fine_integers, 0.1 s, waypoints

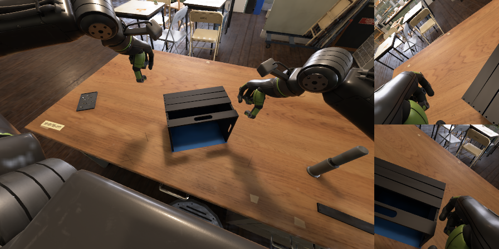R 458 -36 249, -21 21 -95, 90 42 -10, 29, tips 16 16 107, 16 77 107, 6 44 74, -10 40 66, -21 39 59. L 433 293 317, -1 0 -100, -99 -17 1, 29, tips 16 -17 107, 16 -77 107, 6 -44 74, -10 -41 66, -21 -39 60. Base. Camera 92 27 597, 56 20 -81, 35 -94 0
45750,-3634,24856,-15439,-23897,-940,2915,1585,1631,10677,1611,7742,10750,615,4351,7404,-985,4035,6594,-2137,3928,5927,43251,29336,31689,23964,-20245,-66,2864,1633,-1695,10656,1596,-7738,10749,631,-4380,7381,-994,-4051,6564,-2144,-3907,5972,0,0,0

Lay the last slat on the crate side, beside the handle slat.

42125,-15794,23868,-16883,-23574,-715,3015,1552,1572,10665,1656,7772,10749,616,4351,7415,-1039,4018,6628,-2134,3928,5935,43285,29327,31643,23976,-20252,-86,2864,1625,-1680,10650,1660,-7740,10746,632,-4381,7391,-997,-4055,6567,-2158,-3891,5796,43,81,0
